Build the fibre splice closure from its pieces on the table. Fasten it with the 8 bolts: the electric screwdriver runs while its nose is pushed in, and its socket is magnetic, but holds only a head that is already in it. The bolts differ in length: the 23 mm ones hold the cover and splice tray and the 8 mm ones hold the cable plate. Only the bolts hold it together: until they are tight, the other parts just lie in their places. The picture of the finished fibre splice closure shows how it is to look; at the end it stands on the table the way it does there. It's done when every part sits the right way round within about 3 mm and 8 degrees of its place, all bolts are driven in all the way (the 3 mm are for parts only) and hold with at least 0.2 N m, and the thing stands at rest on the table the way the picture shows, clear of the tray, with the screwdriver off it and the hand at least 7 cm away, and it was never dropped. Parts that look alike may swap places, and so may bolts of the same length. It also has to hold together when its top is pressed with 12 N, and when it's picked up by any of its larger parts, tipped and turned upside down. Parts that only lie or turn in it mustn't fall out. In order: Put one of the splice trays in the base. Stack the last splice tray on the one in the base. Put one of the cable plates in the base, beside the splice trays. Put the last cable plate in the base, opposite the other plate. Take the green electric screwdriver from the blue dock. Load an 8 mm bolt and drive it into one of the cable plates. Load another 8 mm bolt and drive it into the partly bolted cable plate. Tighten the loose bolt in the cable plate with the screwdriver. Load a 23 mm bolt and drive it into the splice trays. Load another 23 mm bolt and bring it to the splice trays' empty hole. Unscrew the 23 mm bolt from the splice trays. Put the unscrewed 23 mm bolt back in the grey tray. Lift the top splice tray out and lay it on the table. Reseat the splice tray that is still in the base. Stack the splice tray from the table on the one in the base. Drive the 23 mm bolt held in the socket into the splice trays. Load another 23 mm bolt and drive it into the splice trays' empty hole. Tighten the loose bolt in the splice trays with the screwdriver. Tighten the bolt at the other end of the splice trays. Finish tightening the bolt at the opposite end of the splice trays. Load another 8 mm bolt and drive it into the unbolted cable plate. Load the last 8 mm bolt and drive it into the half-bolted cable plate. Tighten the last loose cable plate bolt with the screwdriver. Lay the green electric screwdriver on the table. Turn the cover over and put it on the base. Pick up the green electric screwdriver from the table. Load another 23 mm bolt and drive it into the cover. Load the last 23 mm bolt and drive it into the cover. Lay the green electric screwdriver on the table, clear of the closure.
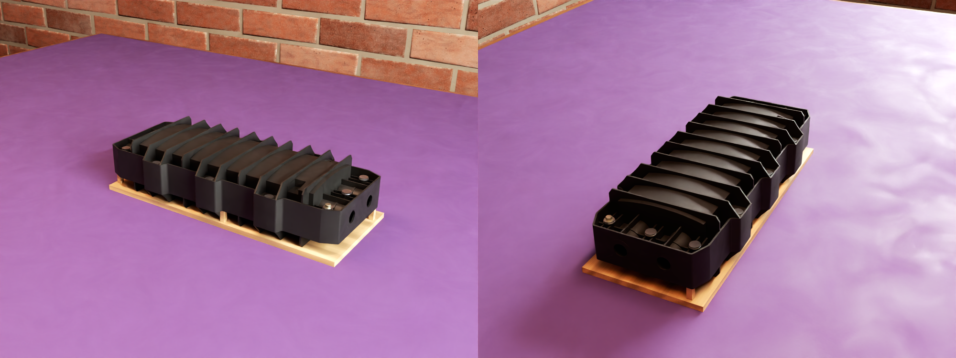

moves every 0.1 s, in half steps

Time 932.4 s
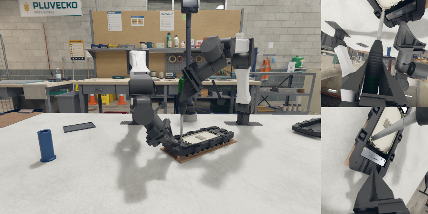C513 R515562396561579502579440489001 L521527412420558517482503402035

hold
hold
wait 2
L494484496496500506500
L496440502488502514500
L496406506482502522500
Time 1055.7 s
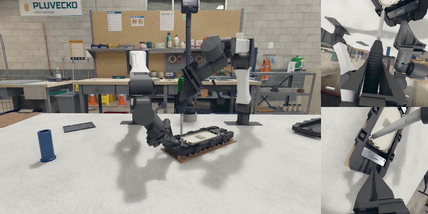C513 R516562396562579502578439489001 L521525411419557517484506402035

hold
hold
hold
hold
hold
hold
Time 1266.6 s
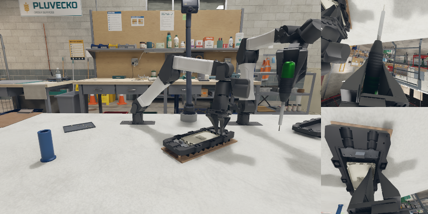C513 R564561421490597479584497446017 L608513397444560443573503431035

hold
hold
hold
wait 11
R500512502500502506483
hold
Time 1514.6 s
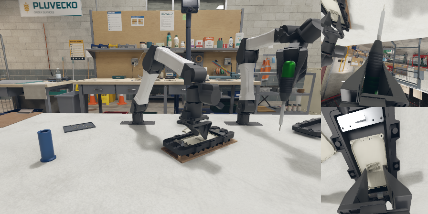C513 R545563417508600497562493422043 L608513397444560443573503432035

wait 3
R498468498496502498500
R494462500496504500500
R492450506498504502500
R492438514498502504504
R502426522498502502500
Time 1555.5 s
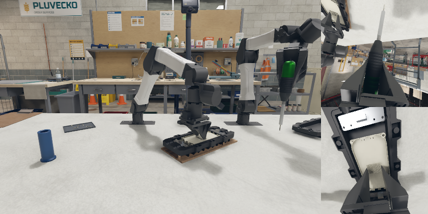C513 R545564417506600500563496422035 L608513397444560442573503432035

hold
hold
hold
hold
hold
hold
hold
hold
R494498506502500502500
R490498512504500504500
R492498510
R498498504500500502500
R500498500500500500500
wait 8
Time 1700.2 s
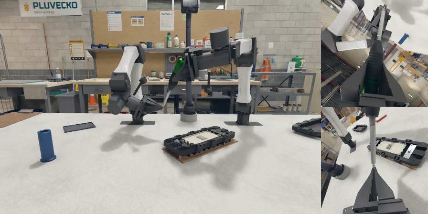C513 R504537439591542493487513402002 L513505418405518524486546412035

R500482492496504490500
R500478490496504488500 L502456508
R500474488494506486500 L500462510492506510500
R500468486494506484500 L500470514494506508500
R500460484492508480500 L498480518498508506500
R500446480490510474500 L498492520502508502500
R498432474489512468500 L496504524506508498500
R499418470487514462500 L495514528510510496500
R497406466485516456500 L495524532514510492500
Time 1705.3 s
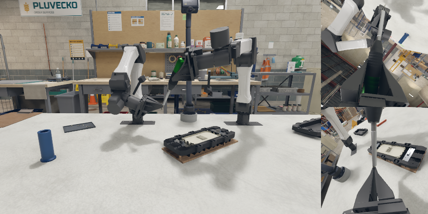C513 R504535438592538491486512402002 L513505418405518524486546412035

R496514506502496512500 L504450506488506514500
R496512506
hold
L502452508
hold
hold
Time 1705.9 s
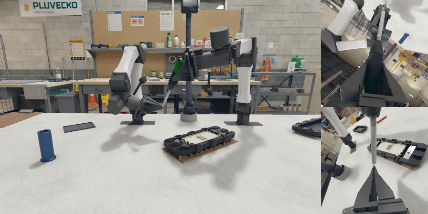C513 R504537439591541493487512402002 L513505417405518524486546412035

hold
hold
hold
hold
hold
hold
hold
hold
hold
hold
hold
hold
hold
hold
hold
hold
hold
hold
hold
hold
hold
hold
hold
hold
hold
hold
hold
L502450508490504512500
L502450506494504512500
hold
L502450504490504512500
hold
hold
hold
hold
hold
hold
hold
hold
hold
hold
hold
hold
hold
hold
hold
hold
hold
hold
hold
hold
hold
hold
hold
hold
hold
hold
hold
hold
R498500500502500502500
R498498498502502500500
hold
hold
R498498498500500500500
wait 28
R498494496502502498500
R500486492506506492500
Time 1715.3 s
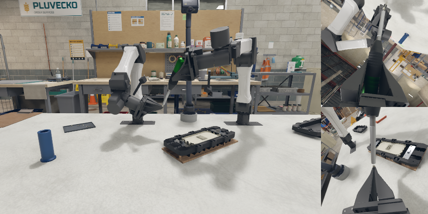C513 R504537439591541493487512402002 L513504417405518524486546412035

hold
R498492494502504496500
R498498498500502500500
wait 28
R498500500498500500500
R498498500494498500500
hold
R498498500496500500500
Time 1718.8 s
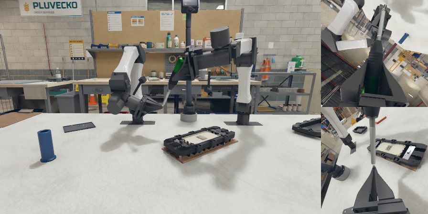C513 R504537438591541492486512402002 L513504417405518524486546412035

R498498498
R498498498500500500500
hold
hold
hold
hold
hold
hold
hold
hold
hold
hold
hold
hold
hold
hold
hold
hold
hold
hold
hold
hold
hold
hold
hold
hold
hold
hold
hold
hold
R498500496502502500500
R498500496506504500500
R498498496504502500500
R498498498502502500500
R498498498500500500500
hold
hold
hold
hold
hold
hold
hold
hold
hold
hold
hold
hold
hold
hold
hold
hold
hold
hold
hold
hold
hold
hold
hold
hold
hold
hold
hold
R498498500496500500500
R500498500494498502500
R500498500496498502500
R500500500498500500500
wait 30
R500494496498502498500
R500490494496502494500 L502452504488504514500
R500486492496504492500
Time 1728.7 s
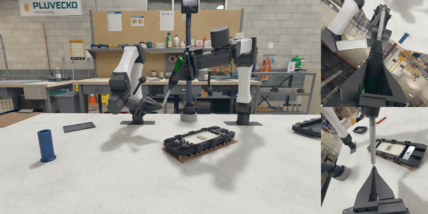C513 R504536438591540492486512402002 L513504417404517524486546412035

R500482492496504490500
R500478490496504488500 L502458508490506512500
R500474488494506486500 L500464510492506510500
R500466486492506484500 L500474514496506506500
R498460484492508482500 L498484518498508504500
R498446480490510476500 L496496522504508500500
R498432474487512468500 L496508526508510496500
R497418470485514462500 L495520532512510494500
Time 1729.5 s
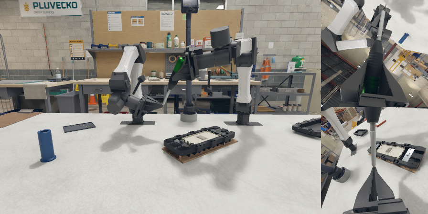C513 R504535438593537491486512402002 L513504418405518525486546412035

R495406466483516456500 L495530536516510490500
R495404464483518454500 L495532536518510490500
R495408464
R497432472487514468500 L497516528512510494500
R498462480490508484500 L500498520504508500500
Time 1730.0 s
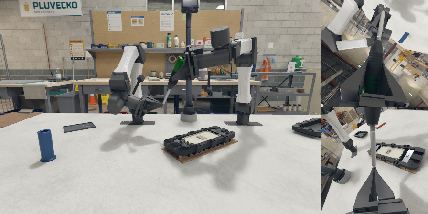C513 R504533437593534490485513402002 L512504418405517525486546412035

R498478486492504492500 L502486516500506504500
R498486490492502496500 L504478512498506506500
R498484492 L502476512496506506500
R498484492494502494500
L502476514
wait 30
R498492496496500498500 L502468512494506508500
R498506500500498506500 L500456508490504512500
R498512502500498510500 L500452508488504514500
R496516504502496512500
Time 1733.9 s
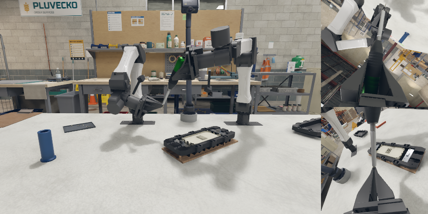C513 R504534437593536490485513402002 L513504417404517524486546412035

R496516504 L500452508
hold
hold
hold
hold
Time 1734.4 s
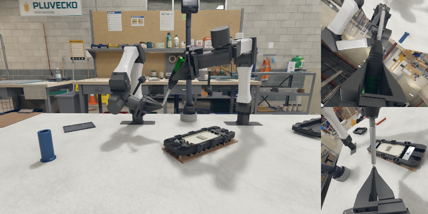C513 R504536438591540492486513402002 L513504417404517524486546412035

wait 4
R498504504506500504500
R496506510512502504500
R496508514518504504500
R494508514522504504500
R494510514522506504500
R494510514522504504500
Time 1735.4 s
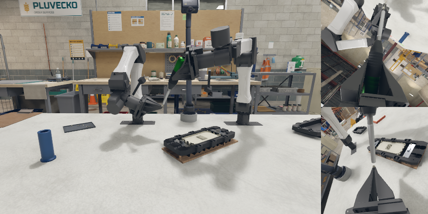C513 R503537439591541492484517403002 L513504417404517524486546412035

R496508514520504504500
R496508512
R498506512
hold
hold
hold
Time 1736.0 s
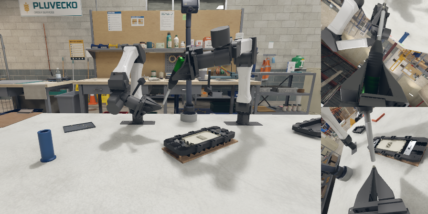C513 R503537439590542493483521404002 L513504417404517524486546412035

hold
hold
hold
hold
hold
R498504510508502502500
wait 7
R500500506
R502492500506500504500
R502488498508500504500
R504486498510500504500
R504482496
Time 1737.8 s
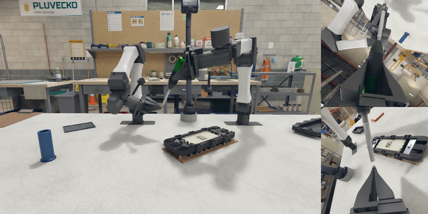C513 R503537439590543494483524404002 L513504417404517524486546412035

R506480496508500506500
R508482498
R508482498502500506500
hold
hold
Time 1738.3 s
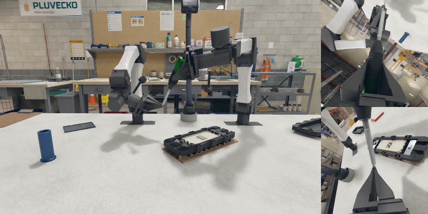C513 R504535438590543495482525405002 L513504417404517524486546412035

hold
R500492498500498504500
hold
hold
hold
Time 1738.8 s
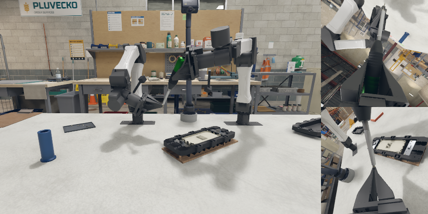C513 R504535438590544495482525405002 L513504417404517524486546412035

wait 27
R500496500494498502500 L498452500490500510500
R500496500490496500500 L498452494494494508500
R500498502488496500500 L500452498494496510500
L500450504496500510500
L500448508
L500448508492504512500
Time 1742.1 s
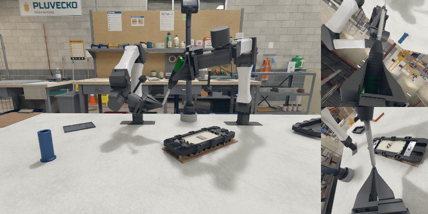C513 R504535438590543494483523404002 L513504417404517523488548413035

hold
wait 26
R500498500494498500500 L500452502492500512500
R500498500492498500500 L498454496492494510500
R500498500492496502500 L498454496494494508500
L498452502494498510500
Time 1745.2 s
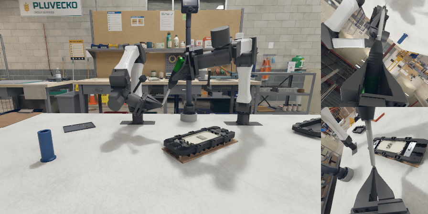C513 R504535438590544494484522404002 L513504417404518522489550414035

L500450506492502512500
hold
R498498500494498500500
hold
L500450508
hold
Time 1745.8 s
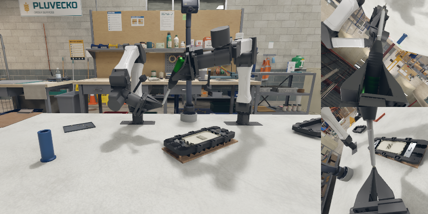C513 R504535439590544494484520403002 L513504417404518522490550414035

hold
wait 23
R500498502494498500500 L500452500490498510500
R500498504490496500500 L498454494492494510500
R500498502492498500500 L500452498494496510500
R500498500496500500500 L500450504494500512500
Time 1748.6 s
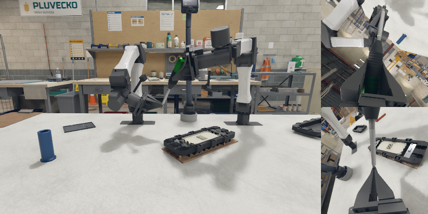C513 R504534439590543494485518403002 L513504417404518521491552415035

L502450508492504512500
hold
R498498498
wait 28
R500498500496498500500 L500452504492502512500
R500498502492496500500 L500452498494496510500
hold
R498498500494498500500 L500452502490500512500
R498498498498500500500 L500450506486504514500
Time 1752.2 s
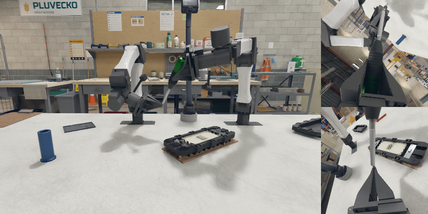C513 R504534439590544494486516402002 L513504417404518520493554416035

L500450506486504514500
hold
hold
hold
hold
hold
hold
hold
hold
hold
hold
hold
hold
hold
hold
hold
hold
hold
hold
hold
hold
hold
hold
hold
hold
hold
hold
hold
hold
R500496502500498500500
R500494508502498498500
R500496506500498498500
R500498500498498500500
R500498498498500500500
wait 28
R500496506500498500500 L500450508492504512500
R502494510500496498500 L502448510494504512500
R500494506 L500448508492504512500
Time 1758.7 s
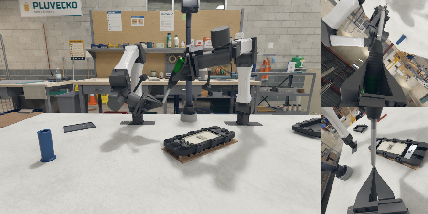C513 R504534439590543494486516402002 L513504417404518520493554416035

R500496502498498500500 L500448508490504514500
hold
L500448506488504514500
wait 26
R500498498498500500500
R500498498496498500500 L502448508492504512500
R500498500492498500500 L502448508494504512500
R500498500494498500500 L502448508492504512500
R500498498 L502448506488504514500
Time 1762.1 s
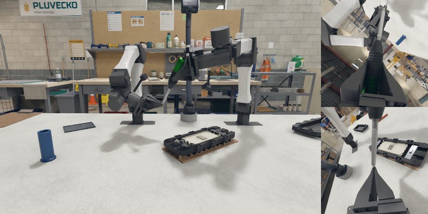C513 R504534440590543495488515402002 L513504417404518520493555417035

R500498498496500500500
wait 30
R500494496496500498500
R502488494496502494500
R502486494
R502482492496504492500 L502450506
R502478490496504490500 L502456510490506512500
R502474486494506486500 L500464514492506510500
R500466484492506484500 L500474518496508508500
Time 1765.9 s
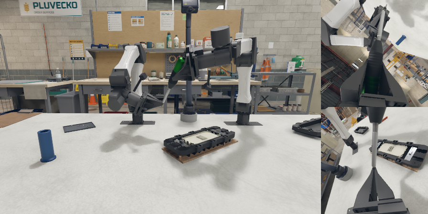C513 R504533440591541494487515402002 L513504417404518520493555417035

R500458480490508480500 L498484522500508504500
R500442476489510472500 L497496528506510500500
R503428472487514466500 L495510534510512496500
R501414466483516458500 L495520540516514494500
R501402462481518452500 L493530546520514490500
R499400462481518452500 L493534548
R499404462 L495532546
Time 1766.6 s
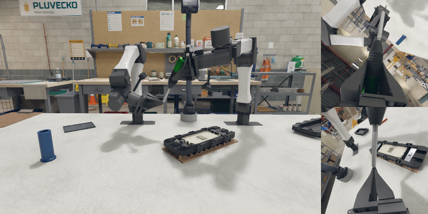C513 R504531439592538494487515402002 L512504417404519521492555417035

R501428470485514466500 L497518536514512494500
R502458480488508482500 L500498524506510500500
R502474488492506490500 L502486516500508504500
R502484492494504494500 L502476512496506506500
R500482492 L502474512
R502482492494504492500
hold
R502480492 L500474514496508506500
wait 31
R502482492 L500472512494506508500
R502488494496502494500 L502462508490506510500
R502484492496504492500 L502460510
R500460482490508480500 L498482522500510504500
R500436474487512468500 L493504532508512498500
R501422468485514462500 L493516540512514494500
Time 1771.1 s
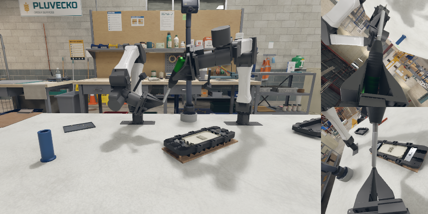C513 R504532439592539494487515402002 L513504417404518521493555417035

R501420468485514462500 L493518540
R500442474488510474500 L495502532508512500500
R500464482492506484500 L498488522502510504500
R500476488494504490500 L500478518498508506500
R500482490496502494500 L500472516496508508500
R500480490 L500470516494508508500
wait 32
R500484492496502494500 L500468516494508508500
R498496498498500502500 L502458512490506510500
R496508502500498508500 L504450508488504512500
R496512504500496510500 L504448508
R496514506
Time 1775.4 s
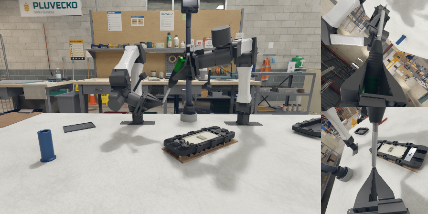C513 R504533439591540494487515402002 L513503417404518520493555417035

R496512504500496510500
R498508504
hold
R498504502
hold
hold
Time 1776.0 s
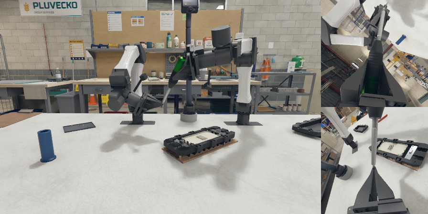C513 R504534440590543495487515402002 L513503417404518520493555417035

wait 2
R498502502502500504500
R498502508508502502500
R498504512516504502500
R496504514522506502500
R496506516526508502500
R496508516528508505500
R496508518526508504500
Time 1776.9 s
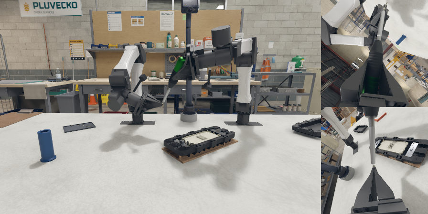C513 R504534440590544495485522404002 L513503417404518520493555417035

hold
hold
hold
hold
hold
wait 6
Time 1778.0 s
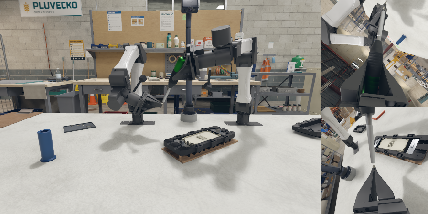C513 R503534441590544496483526405002 L513503417404518520493555417035

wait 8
R500504510508502500500
R502492504506502498500
R502482496506504496500
R504478494508504496500
R506476492510504496500
R506474492510506496500
R506474492
